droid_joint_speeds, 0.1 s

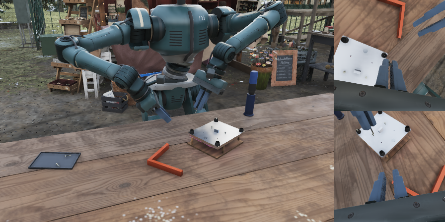R joints 69 69 -82 105 -65 56 -56, 435 -216 137, 7 65 -75, 98 -17 -6, 16. L joints 106 8 -116 90 -61 46 14, 437 -92 164, -3 -40 -92, -81 -53 26, 6. Torso joints 374. Base. Camera 1269 -521 557, -86 31 -41, 34 94 0

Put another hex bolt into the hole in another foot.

[-0.01, 0.39, -0.01, -0.06, -0.18, 0.17, 0.28, 0.86, 0.01, -0.50, -0.11, -0.36, -0.08, 0.45, -0.17, 1.00, 0.000, 0.000, 0.000, 0.00]
